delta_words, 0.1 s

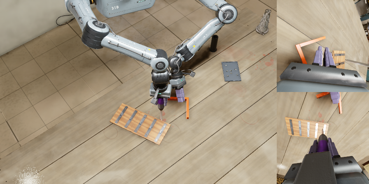R 18 1325 877, 0 100 0, 98 0 -18, 33. L 132 1485 993, 16 73 -66, -50 -52 -69, 10. Base. Camera 1563, -6 81 58, 100 7 0

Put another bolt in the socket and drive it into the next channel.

R left 12 down 7 away 7 cw 23 close 33 L right 42 down 2 away 28 tipnear 1 ccw 18 tipleft 13 B500500500
